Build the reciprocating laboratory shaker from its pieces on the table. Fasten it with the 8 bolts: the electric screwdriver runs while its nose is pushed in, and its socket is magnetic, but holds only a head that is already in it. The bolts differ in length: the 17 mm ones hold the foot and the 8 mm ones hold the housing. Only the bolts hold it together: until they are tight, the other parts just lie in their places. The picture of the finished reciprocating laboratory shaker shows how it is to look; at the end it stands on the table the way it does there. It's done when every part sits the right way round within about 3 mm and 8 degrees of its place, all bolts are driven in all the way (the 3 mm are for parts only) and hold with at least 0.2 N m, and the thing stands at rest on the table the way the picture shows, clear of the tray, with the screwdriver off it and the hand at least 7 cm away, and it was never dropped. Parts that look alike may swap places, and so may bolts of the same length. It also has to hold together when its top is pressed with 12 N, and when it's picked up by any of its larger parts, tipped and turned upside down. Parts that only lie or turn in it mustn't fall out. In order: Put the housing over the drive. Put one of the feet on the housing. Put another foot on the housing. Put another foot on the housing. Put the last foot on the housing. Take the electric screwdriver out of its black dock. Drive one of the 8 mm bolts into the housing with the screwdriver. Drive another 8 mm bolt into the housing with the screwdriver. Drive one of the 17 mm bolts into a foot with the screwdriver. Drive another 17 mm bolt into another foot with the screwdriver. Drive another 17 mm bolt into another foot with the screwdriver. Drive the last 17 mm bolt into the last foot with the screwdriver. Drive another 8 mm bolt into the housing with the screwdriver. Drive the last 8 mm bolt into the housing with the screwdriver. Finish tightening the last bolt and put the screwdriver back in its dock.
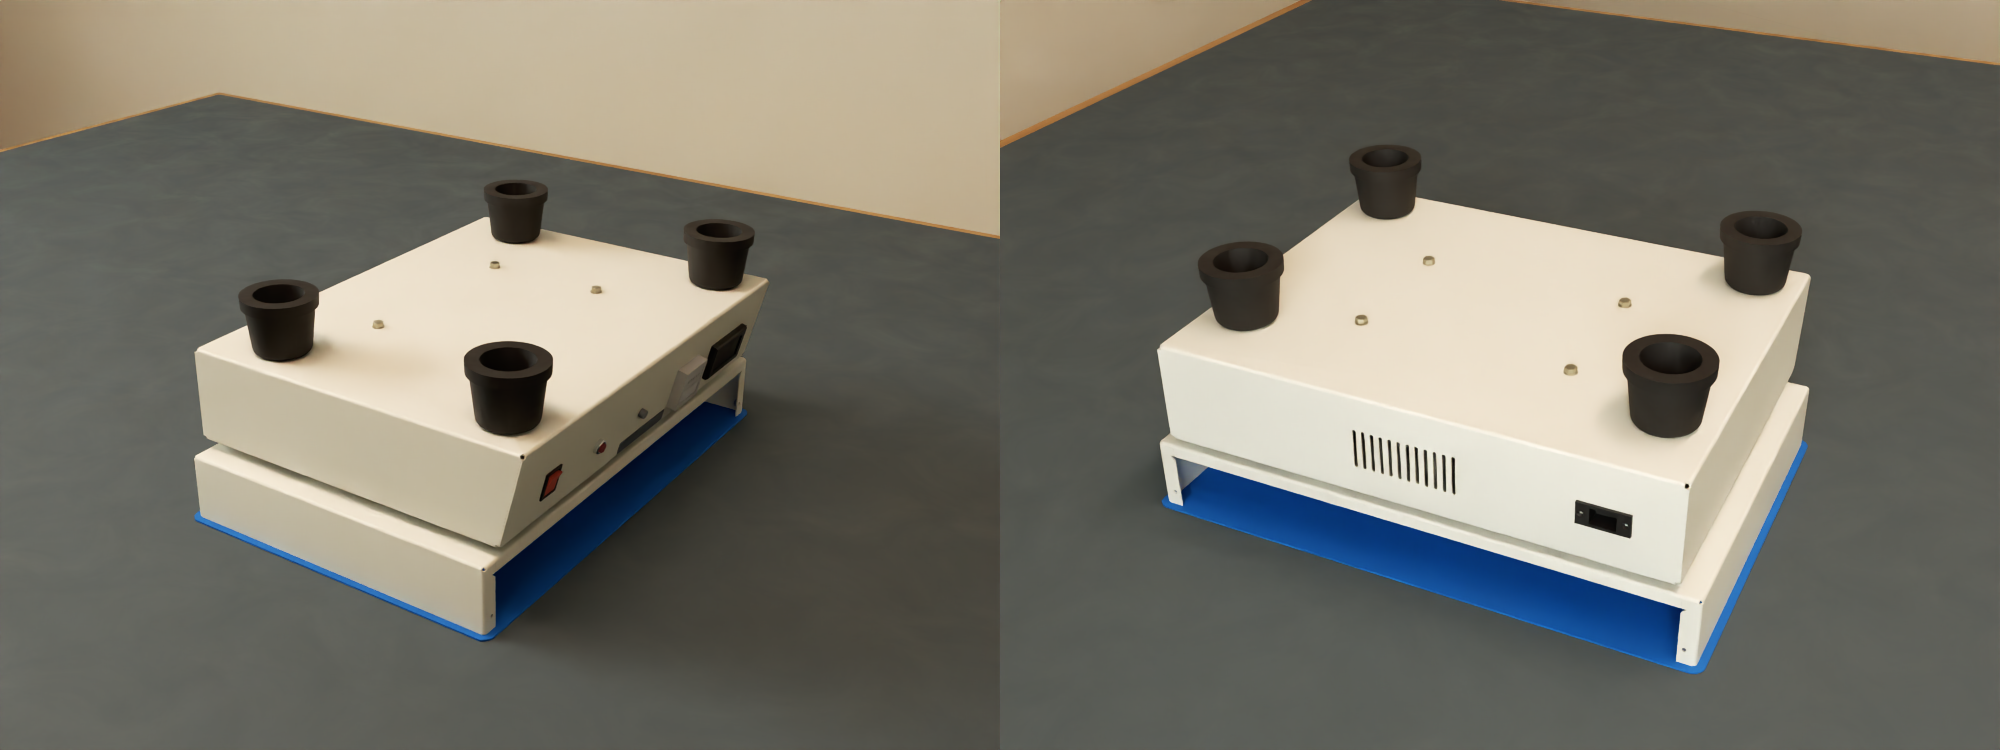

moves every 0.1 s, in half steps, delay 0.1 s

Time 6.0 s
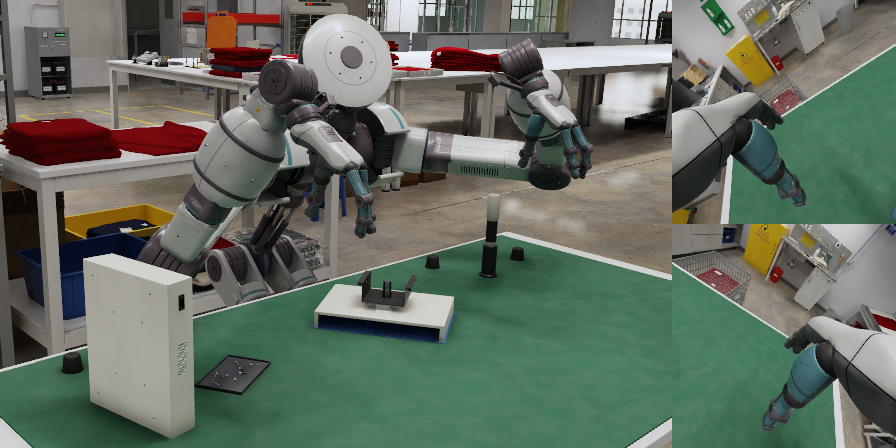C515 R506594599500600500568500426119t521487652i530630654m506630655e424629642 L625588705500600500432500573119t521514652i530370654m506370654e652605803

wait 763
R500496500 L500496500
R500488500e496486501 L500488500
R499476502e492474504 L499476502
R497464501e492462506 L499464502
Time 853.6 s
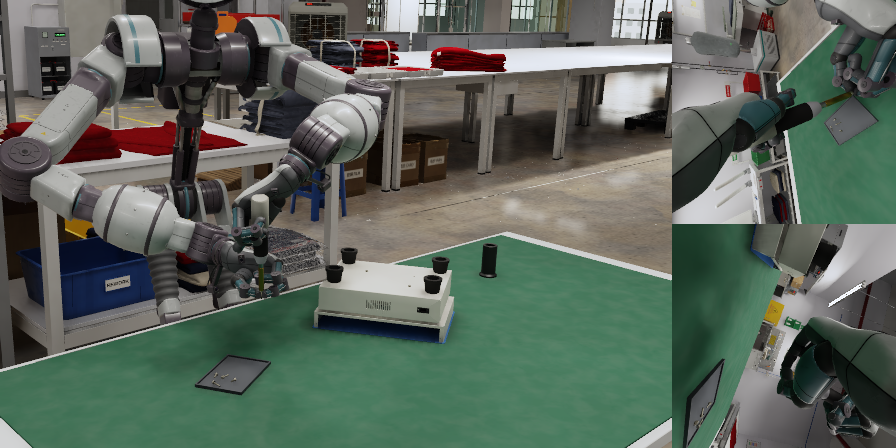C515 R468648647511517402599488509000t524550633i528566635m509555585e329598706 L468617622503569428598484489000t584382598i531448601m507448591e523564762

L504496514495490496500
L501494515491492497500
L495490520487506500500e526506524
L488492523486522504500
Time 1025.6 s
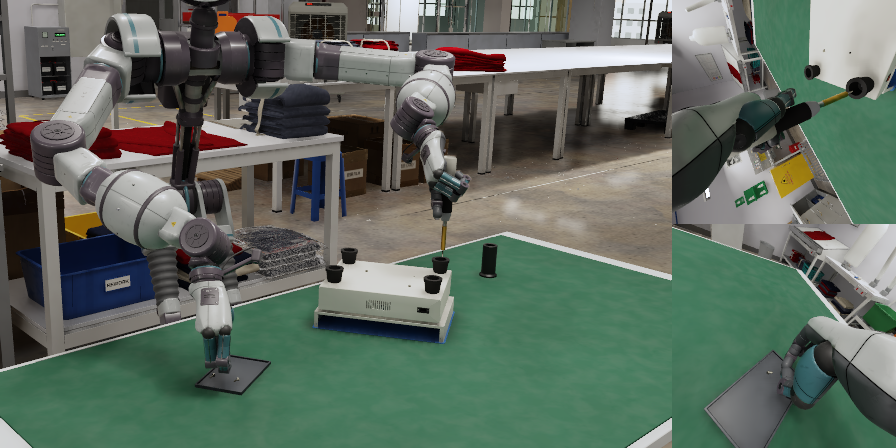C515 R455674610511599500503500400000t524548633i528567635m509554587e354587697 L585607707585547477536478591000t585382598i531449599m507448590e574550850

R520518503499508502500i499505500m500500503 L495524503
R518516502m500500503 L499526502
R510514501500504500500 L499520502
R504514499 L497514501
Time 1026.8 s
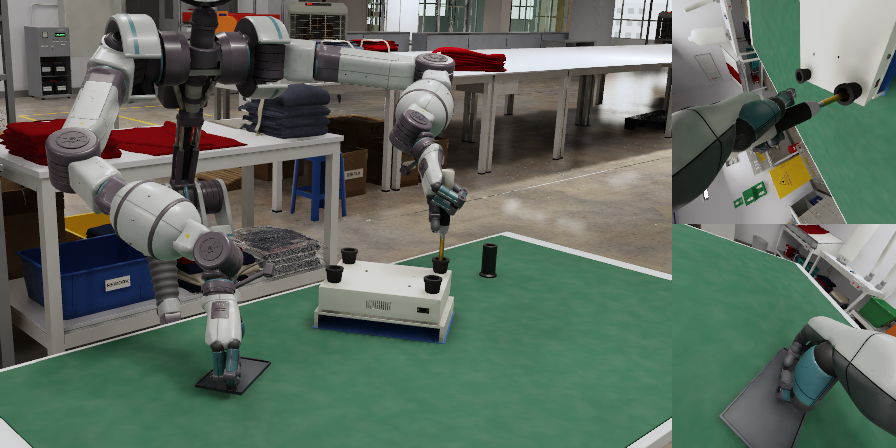C515 R458680610511599500499500400000t524544633i527572635m509555593e360591698 L584614708585547477536478591000t585382598i531449599m507448590e574553850

hold
hold
hold
hold
hold
hold
Rt500500501
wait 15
Rt500499500
hold
hold
hold
Ri499501501
hold
hold
hold
hold
hold
R499504502
Rt500501501i500499501e501494498 L501502498
Rt500505500i501495500
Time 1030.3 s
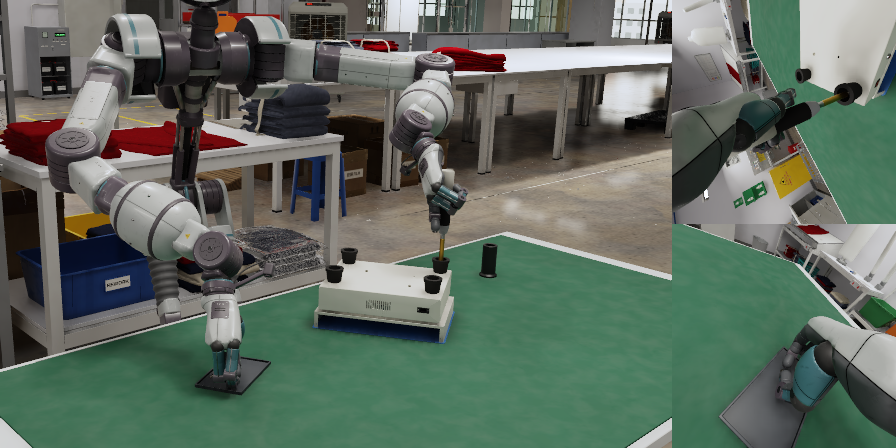C515 R458680610511599500499500400000t524544633i527572635m509555593e360591698 L584614708585547477536478591000t585382598i531449599m507448590e574553850

L498504499
Rt500505500i501495500 L498506499
Rt500503500i500497500 L500506500
Rt500500499i500499500 L500504500
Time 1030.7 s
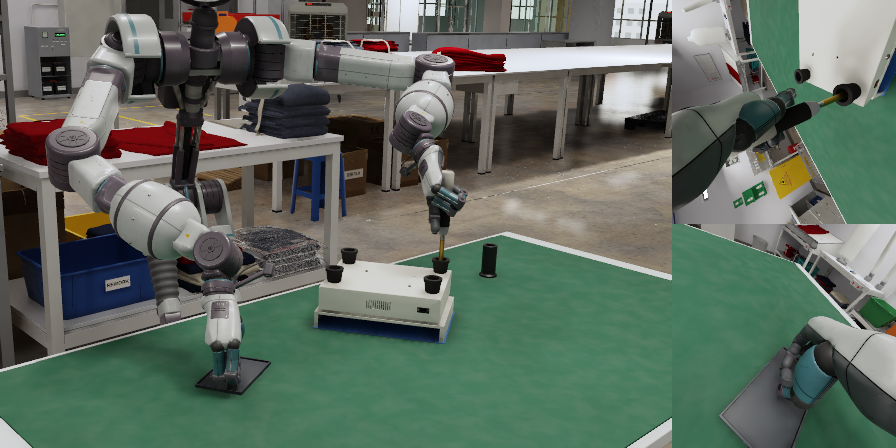C515 R458680610511599500499500400000t524549633i528567635m509555593e360590698 L584615707585547477536478590000t585382598i531449599m507448590e574553849

Rt500501499i500498499m500499497 L499504502
Rm500499496 L500506500500500500500
L502506501
Rm500500496 L502510501501500498500
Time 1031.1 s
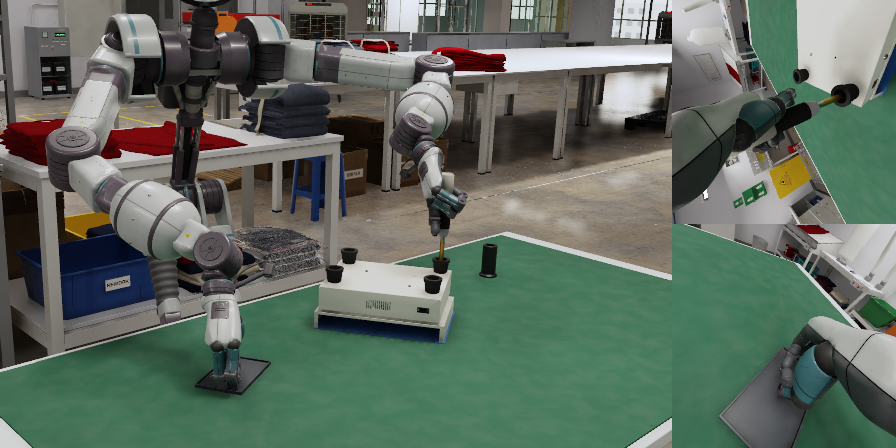C515 R458680610511599500499500400000t524549633i528566635m509554589e360590698 L584616707585546477536478590000t585382598i531449599m507448590e574554849

R502502501 L502512501499500497500
Rm500500497 L502512501
hold
hold
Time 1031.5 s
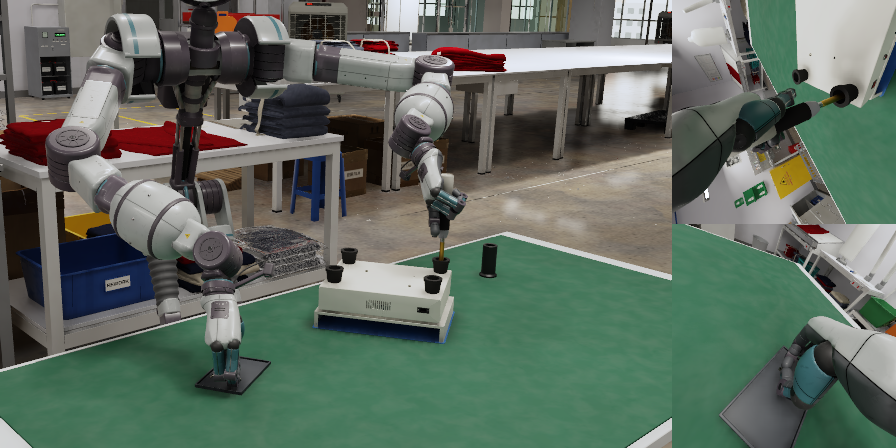C515 R458680610511599500499500400000t524549633i528566635m509554586e360590698 L584617708585546477537478591000t585382598i531449599m507448590e574554849

L501508498
Rm500501499
L501508498
hold
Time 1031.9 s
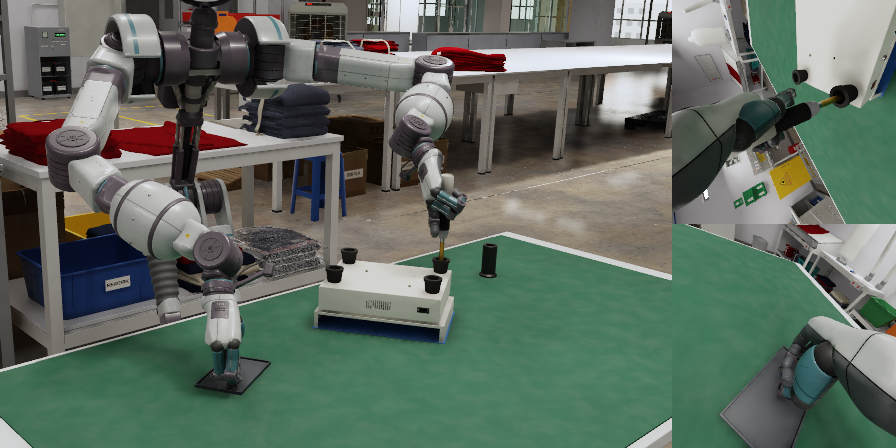C515 R458680610511599500499500400000t524549633i528566635m509555585e360590698 L584617708585546477537478590000t585382598i531449599m507448590e574554849

L503508499
R501500498
R501496498
R502490501 L504508501
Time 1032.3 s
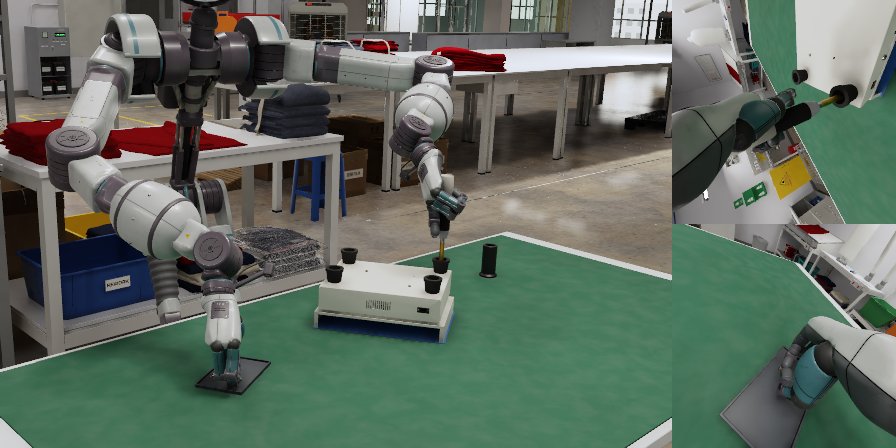C515 R458680611511599500499500400000t524549633i528566635m509555585e360590698 L584617707585546477537478590000t585382598i531449599m507448590e574554849

R502482501
R496476499 L501508503
R490474499
R484476499 L500510500
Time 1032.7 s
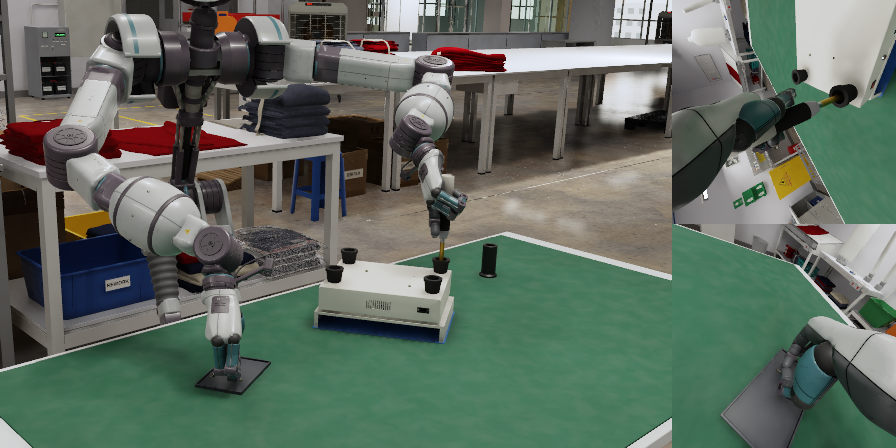C515 R458676611511599500499500400000t524549633i528566635m509555585e358589697 L584617708585547477537478590000t585382598i531449599m507448590e574554850

R481480500
R487488500 L501508498
L501508498
hold
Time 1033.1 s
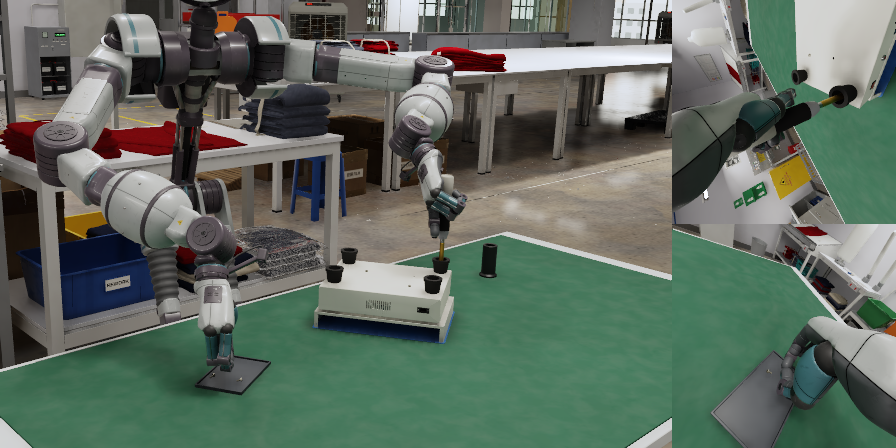C515 R455672611511599500499500400000t524549633i528566635m509555585e354587697 L584617708586546477537478590000t585382598i531449599m507448590e574554849

R503502499 L503510499
hold
L504508501
hold
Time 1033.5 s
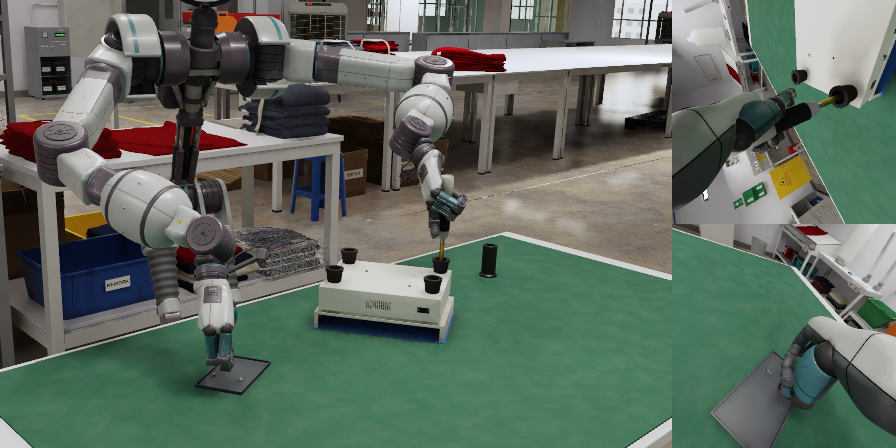C515 R455673611511599500499500400000t524549633i528566635m509555585e354587697 L584617707585546477537478590000t585382598i531449599m507448590e574554849

hold
hold
L502508501
hold
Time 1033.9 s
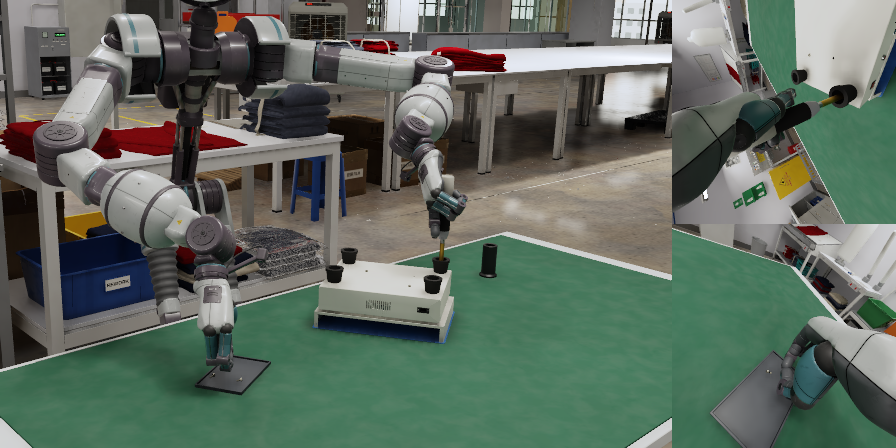C515 R455673611511599500499500400000t524549633i528566635m509555585e354587697 L584617708585547477537478590000t585382598i531449599m507448590e574554849

hold
hold
L502510501
hold
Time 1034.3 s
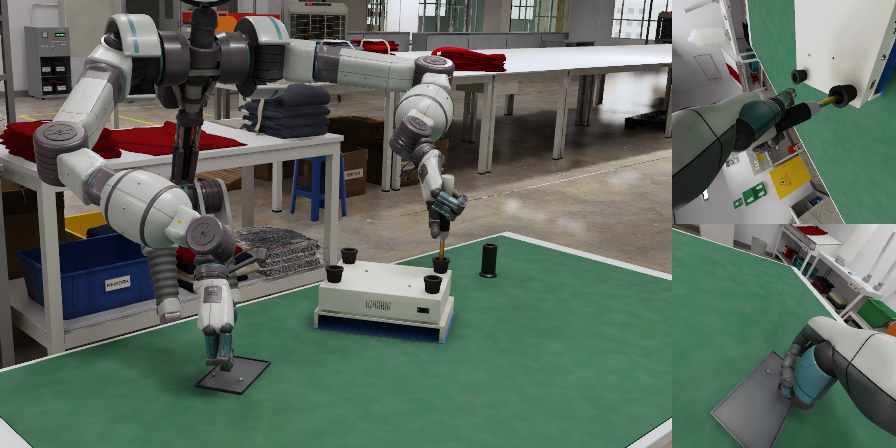C515 R455672611511599500499500400000t524549633i528566635m509555585e354587697 L584617708585546477537478590000t585382598i531449599m507448590e574555849

hold
L501508498
hold
hold
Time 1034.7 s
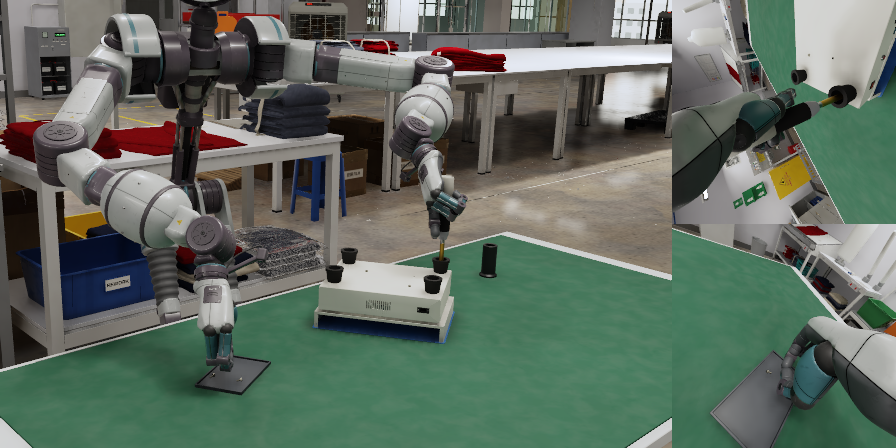C515 R455672611511599500499500400000t524549633i528566635m509555585e354587697 L584617707585546477537478590000t585382598i531449599m507448590e574555849

L502510501
hold
hold
hold
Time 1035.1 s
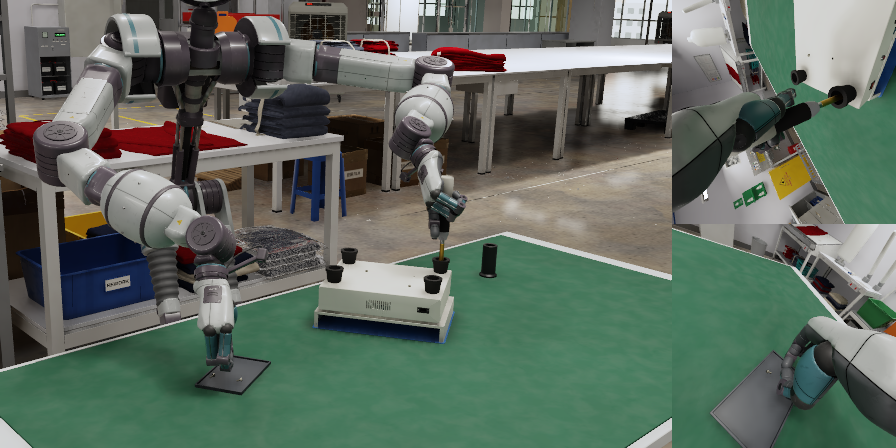C515 R455672611511599500499500400000t524549633i528566635m509555585e354587697 L584618708585546477537478590000t585382598i531449599m507448590e574555849

hold
hold
hold
hold
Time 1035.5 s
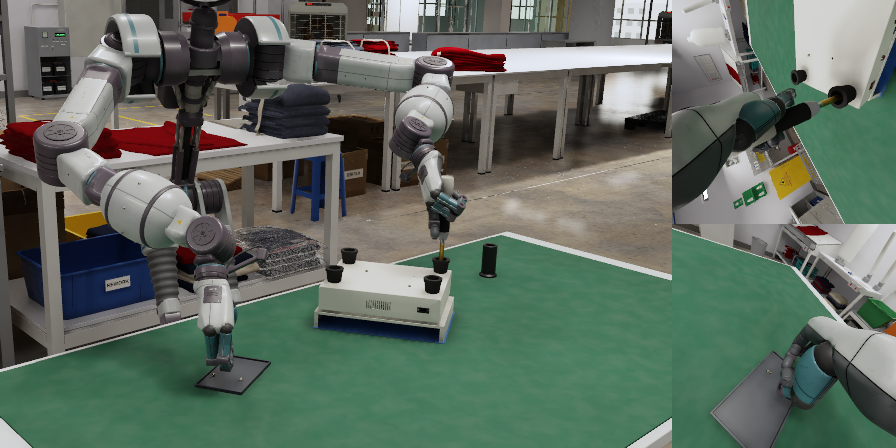C515 R455673611511599500499500400000t524549633i528566635m509555585e354587697 L584618707585546477537478590000t585382598i531449599m507448590e574555849

hold
hold
hold
hold
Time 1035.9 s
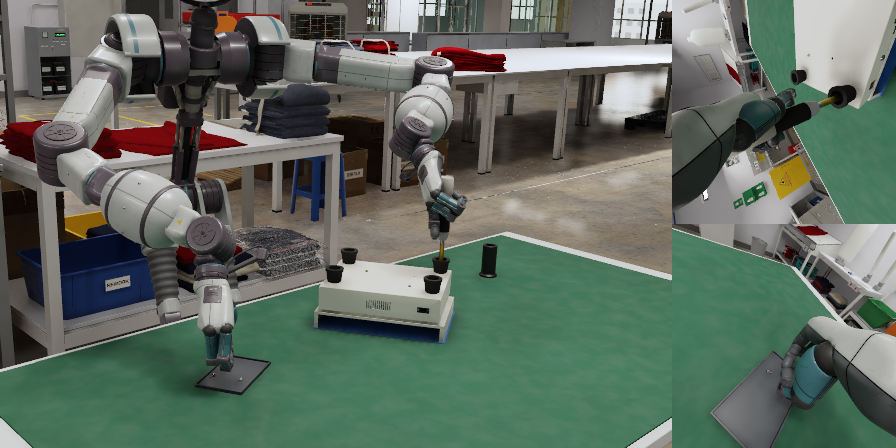C515 R455673611511599500499500400000t524549633i528566635m509555585e354587697 L584618708585546477537478590000t585382598i531449599m507448590e574555849

L502508501
hold
hold
L502510501
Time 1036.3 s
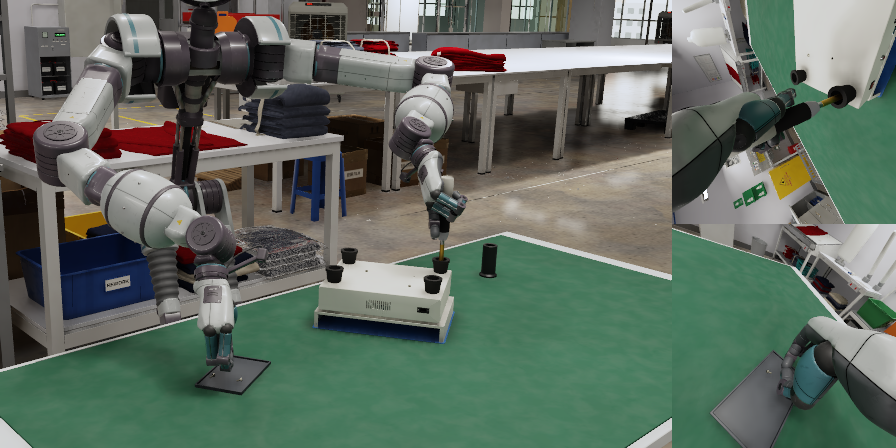C515 R455673611511599500499500400000t524549633i528566635m509555585e354587697 L584618708585546477537478590000t585382598i531449599m507448590e574555849

hold
hold
hold
hold
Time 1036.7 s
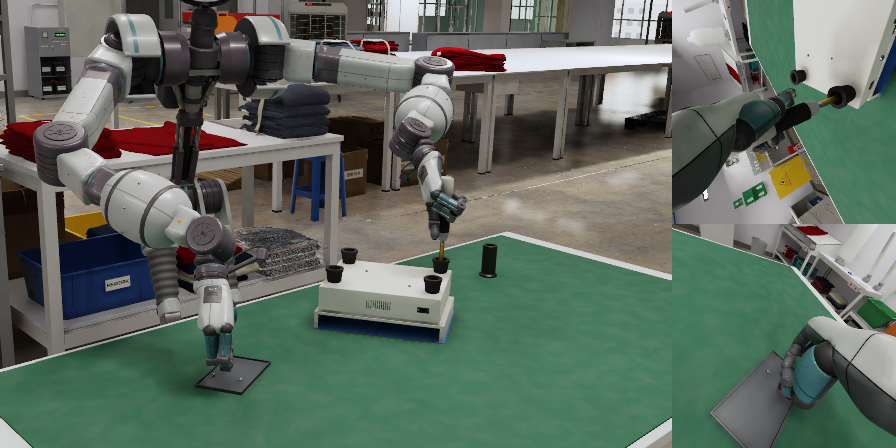C515 R455672611511599500499500400000t524549633i528566635m509555585e354587697 L584618708585546477537478590000t585382598i531449599m507448590e574555849

hold
hold
hold
Li500500493
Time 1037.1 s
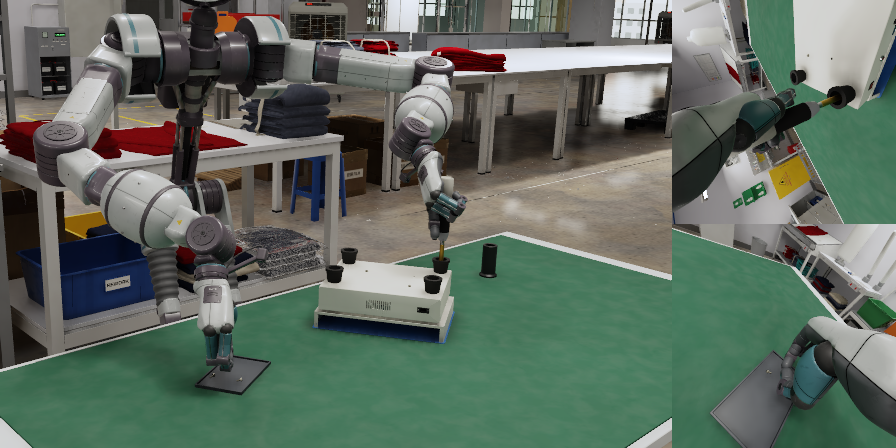C515 R455673611511599500499500400000t524549633i528566635m509555585e354587697 L584618708585547477536478591000t584382598i531450599m507449590e574555849

hold
L502504501
L502500501501500498500
L500498500
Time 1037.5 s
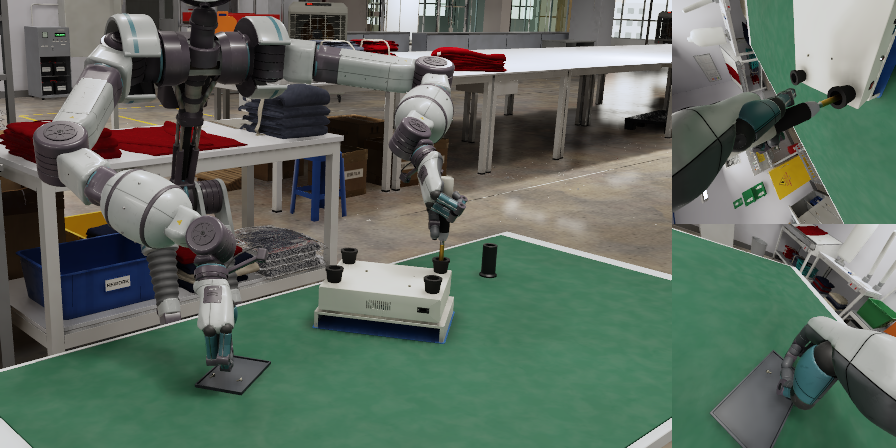C515 R455673611511599500499500400000t524549633i528566635m509555585e354587697 L584618708585547477537478590000t584382598i531450599m507449590e574555849

L501498498500500500500
hold
hold
hold
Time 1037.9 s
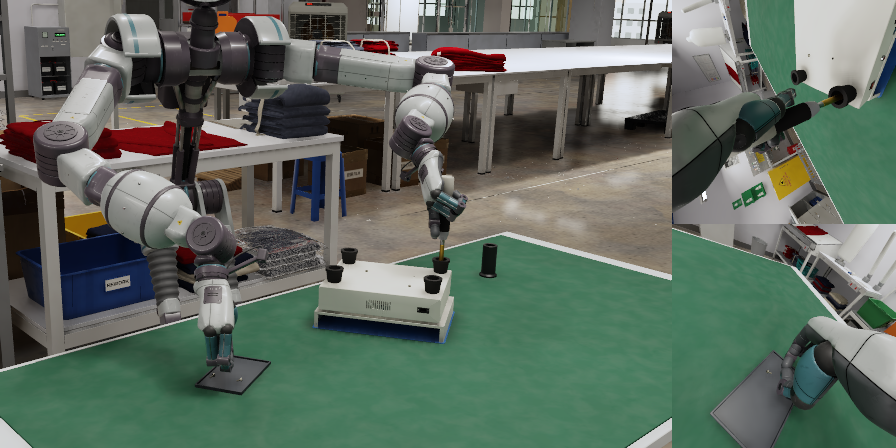C515 R455673610511599500499500400000t524549633i528566635m509555585e354587697 L584617707585547477537478590000t585382598i531450599m507449590e574555849

hold
hold
hold
hold
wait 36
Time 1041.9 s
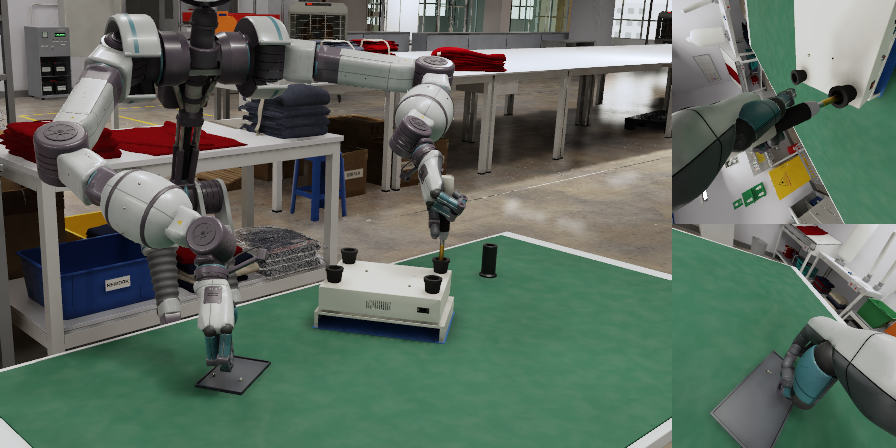C515 R455673611511599500499500400000t524549633i528566635m509555585e354587697 L584617707585547477537478590000t585382598i531450599m507449590e574555849

hold
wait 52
L498500499
L498502499501500498500
L500508500
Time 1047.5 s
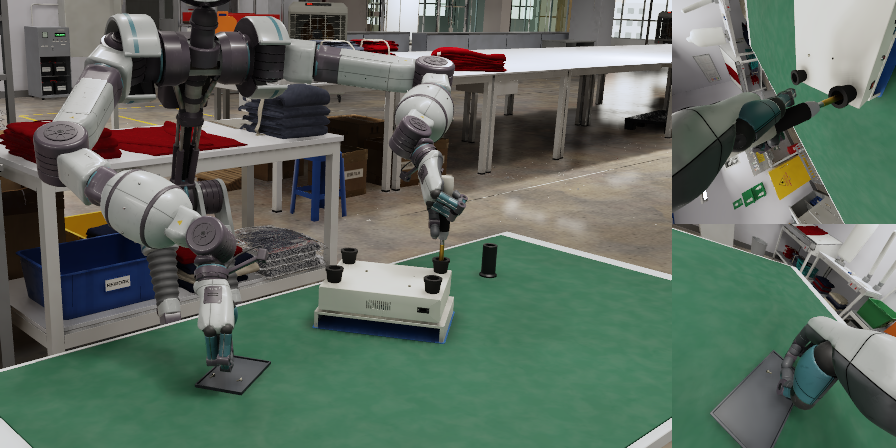C515 R455673611511599500499500400000t524549633i528566635m509555585e354587697 L584617707586546477537477590000t585382598i531450599m507449590e574555849

L502512501499500497500
L504512501
L504510501
hold
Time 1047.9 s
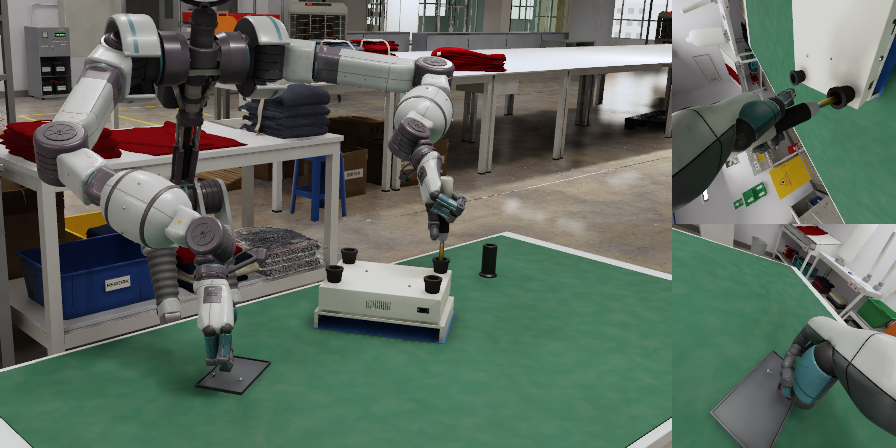C515 R455673611511599500499500400000t524549633i528566635m509555585e354587697 L584618707586546477536477590000t584382598i531450599m507449590e573555849

hold
hold
hold
hold
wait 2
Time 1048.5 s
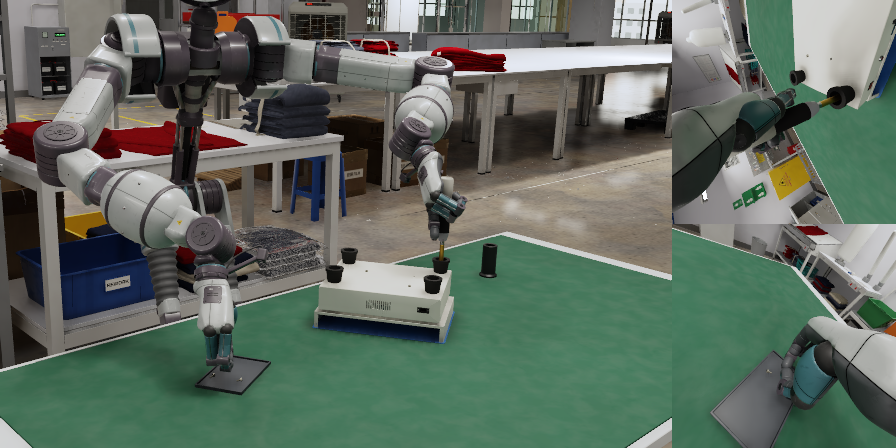C515 R455673611511599500499500400000t524549633i528566635m509555585e354587697 L584618707585547477537478590000t584382598i531450599m507449590e573555849

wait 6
L503504499
L502502501
L500498500501500498500
L502498501
L503498499
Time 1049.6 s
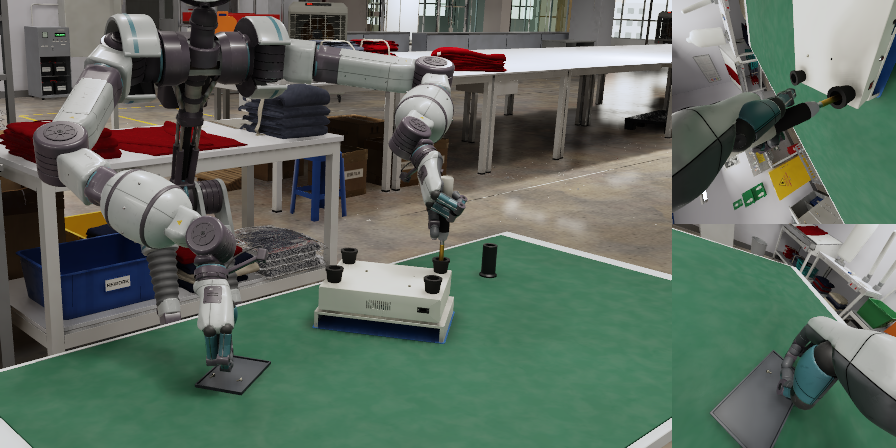C515 R455673611511599500499500400000t524549633i528566635m509555585e354587697 L584618707585547477537477590000t584382598i531450599m507449590e574555849

hold
L500500500
hold
hold
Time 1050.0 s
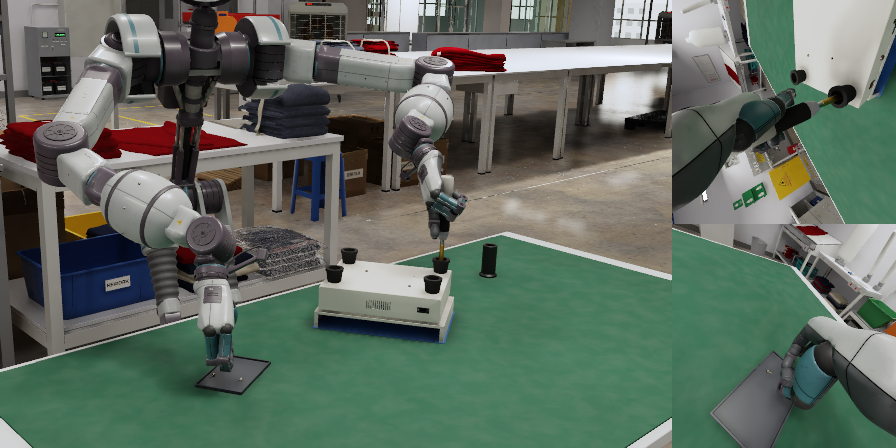C515 R455673610511599500499500400000t524549633i528566635m509555585e354587697 L584617707586546477537477590000t584382598i531450599m507449590e574555849

hold
hold
hold
hold
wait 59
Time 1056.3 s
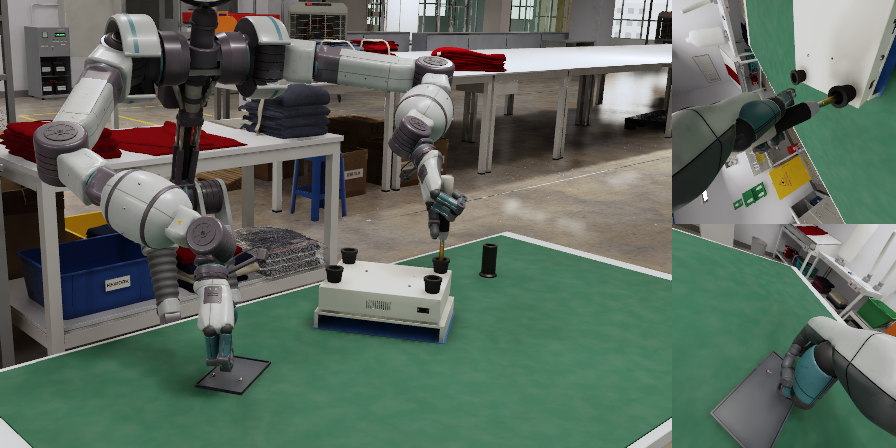C515 R455673611511599500499500400000t524549633i528566635m509555585e354587697 L584617707586546477537477590000t584382598i531450599m507449590e574555849

hold
hold
hold
hold
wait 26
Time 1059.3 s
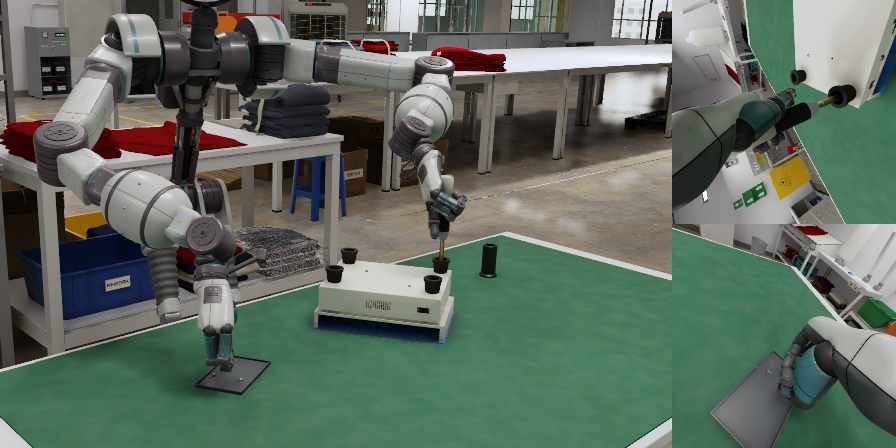C515 R455673611511599500499500400000t524549633i528566635m509555585e354587697 L584617707586546477537477590000t584382598i531450599m507449590e574555849

hold
hold
hold
hold
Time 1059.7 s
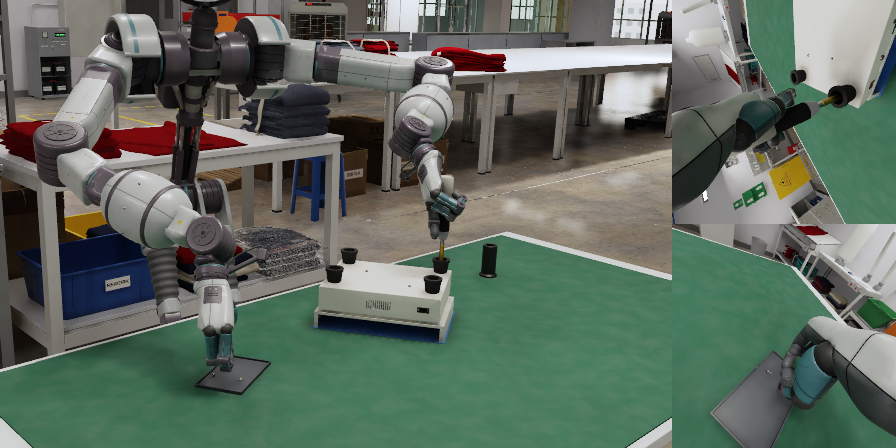C515 R455673611511599500499500400000t524549633i528566635m509555585e354587697 L584617707586546477537477590000t584382598i531450599m507449590e574555849

hold
hold
hold
hold
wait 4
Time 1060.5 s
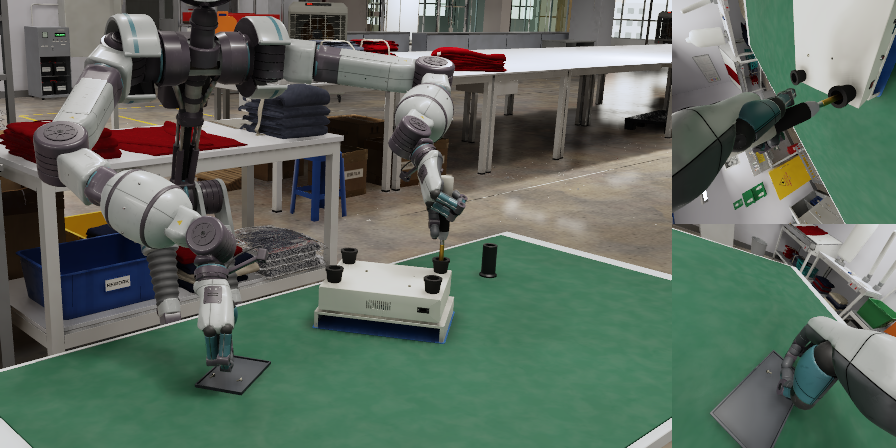C515 R455673611511599500499500400000t524549633i528566635m509555585e354587697 L584617707586546477537477590000t584382598i531450599m507449590e574555849

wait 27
L500498500500500500500
L500494500e501490498
L501486498
L501474498
L498458499
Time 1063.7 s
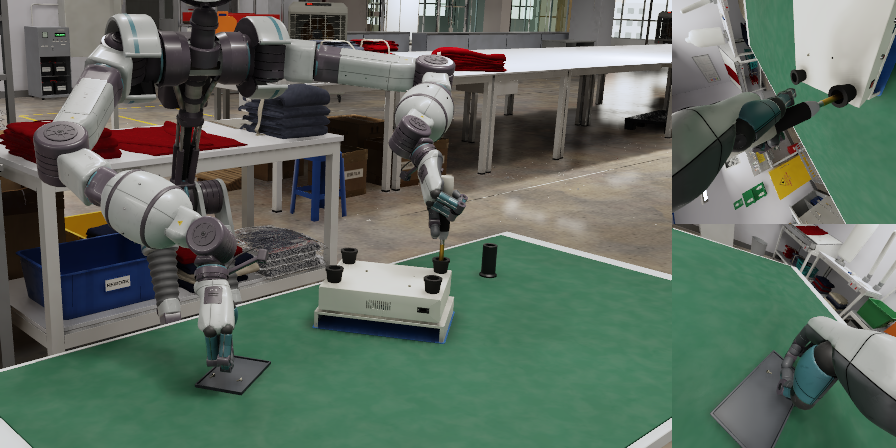C515 R455673610510599500499500400000t524549633i528566635m509555585e354587697 L584615707586546477536477590000t585382598i531450599m507449590e574553849

L497452501501500503500
L496450501
L499448497
L499458497
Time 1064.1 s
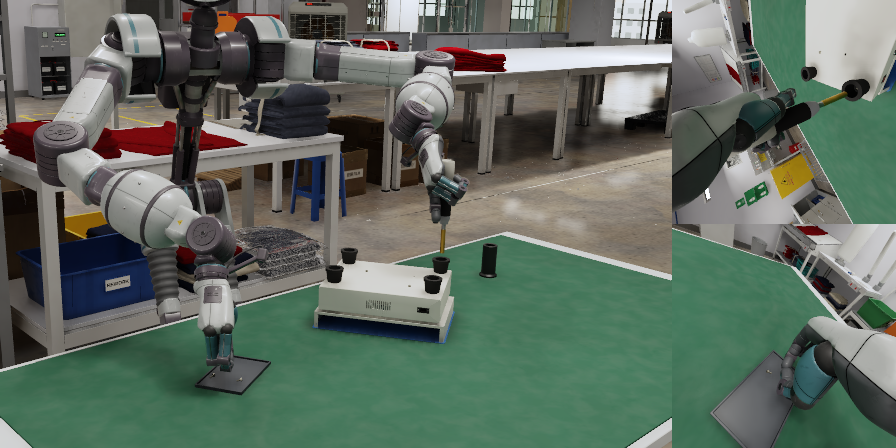C515 R455673611511599500499500400000t524549633i528566635m509555585e354587697 L584604707586546477537477590000t585382598i531450599m507449590e574550850

L501468498
L500482500
hold
hold
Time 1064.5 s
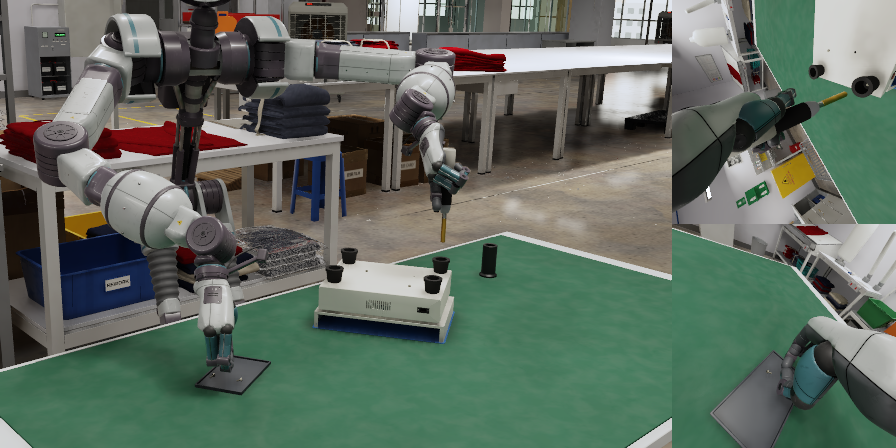C515 R455673611511599500499500400000t524549633i528566635m509555585e354587697 L584601707586546477537477590000t585382598i531450599m507449590e574548850

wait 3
B501499500
B509496500
B522490500
B536484500
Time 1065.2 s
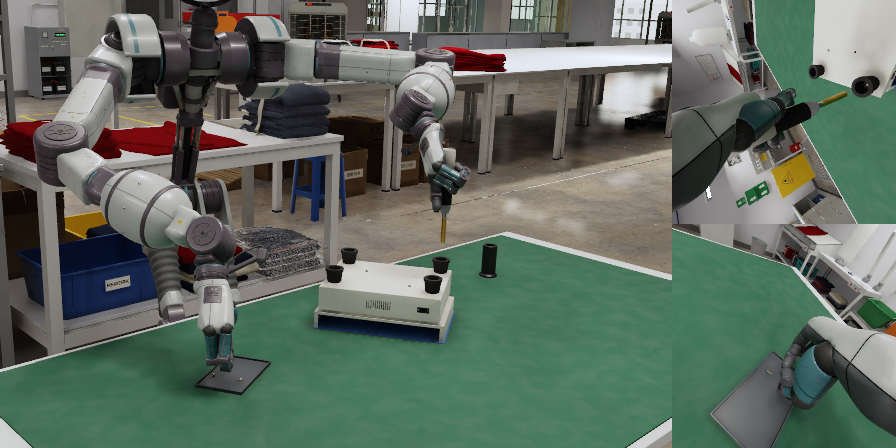C515 R455671608511599499499499400000t524549633i528566635m509555585e355587693 L584600705586546477537478590000t585382598i531450599m507449590e574548846

B547479500
B554476500
B555475500
B551477500
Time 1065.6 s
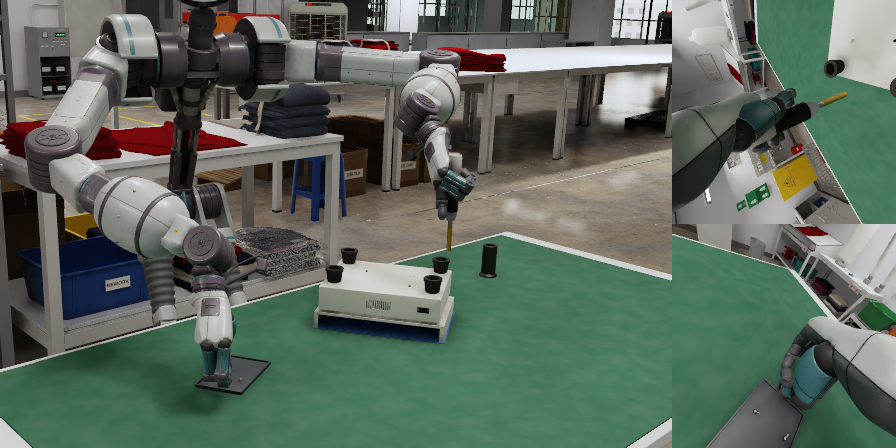C515 R457673587511599500499500400000t524549633i528566635m509555585e356587670 L586602683586546477537477590000t585382598i531450599m507449590e576548824

B542481500
B529487500
B514494500
hold
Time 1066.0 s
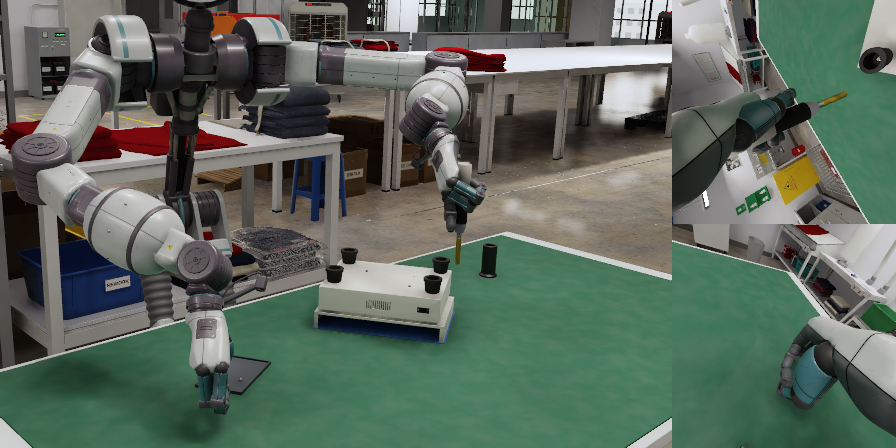C515 R458674569511599501499501400000t524549633i528566635m509555585e358587656 L587602665586546477536476590000t585382598i531450599m507449590e577548809

hold
hold
hold
hold
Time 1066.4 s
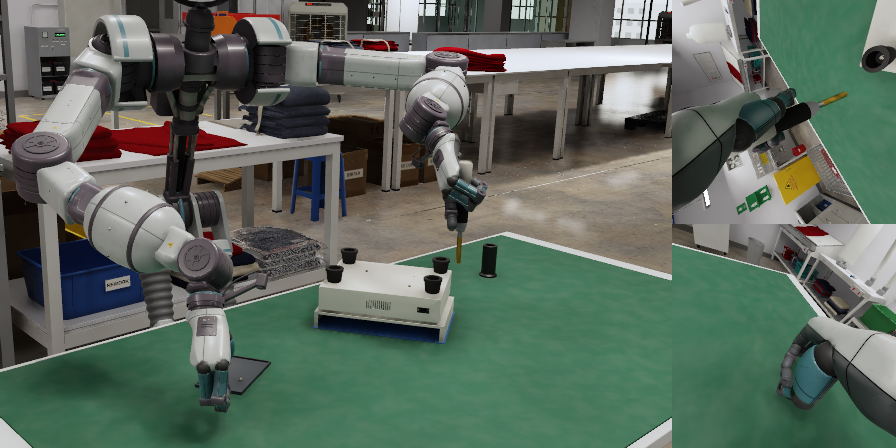C515 R458672571511599500499500400000t524549633i528566635m509555585e358587657 L587601668586546477536477590000t585382598i531450599m507449590e577548810

hold
hold
hold
hold
